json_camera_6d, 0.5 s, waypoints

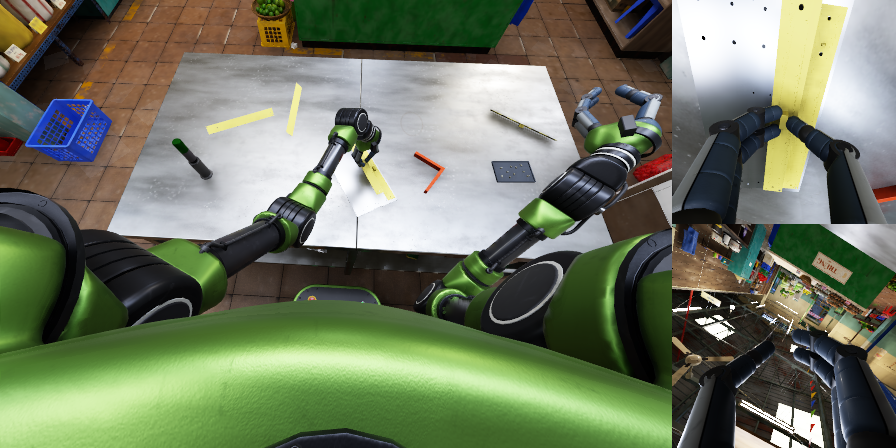R 544 -256 470, 24 -90 37, -80 3 59, 19, tips 0 -19 146, 12 17 147, -12 17 147. L 108 -242 896, 0 36 93, 90 -41 16, 4, tips 0 11 145, 12 -11 147, -12 -10 147. Base. Camera 1559, 0 -36 -93
{"right": {"position": [0.544, -0.256, 0.470], "rotation": [0.545, 0.436, 0.716, -0.804, 0.030, 0.594], "gripper": 0.019, "thumb": [0.000, -0.019, 0.146], "index": [0.012, 0.017, 0.147], "middle": [-0.012, 0.017, 0.147]}, "left": {"position": [0.108, -0.242, 0.896], "rotation": [-0.439, -0.839, 0.323, 0.899, -0.409, 0.159], "gripper": 0.004, "thumb": [0.000, 0.011, 0.145], "index": [0.012, -0.011, 0.147], "middle": [-0.012, -0.010, 0.147]}, "base": [0.000, 0.000, 0.000]}

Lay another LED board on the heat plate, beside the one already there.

{"right": {"position": [0.544, -0.257, 0.471], "rotation": [0.546, 0.441, 0.712, -0.804, 0.035, 0.594], "gripper": 0.019, "thumb": [0.000, -0.019, 0.146], "index": [0.012, 0.017, 0.147], "middle": [-0.012, 0.017, 0.147]}, "left": {"position": [0.120, -0.209, 0.904], "rotation": [-0.457, -0.829, 0.320, 0.889, -0.425, 0.169], "gripper": 0.000, "thumb": [0.000, 0.008, 0.144], "index": [0.012, -0.008, 0.146], "middle": [-0.012, -0.009, 0.146]}, "base": [0.000, 0.000, 0.000]}
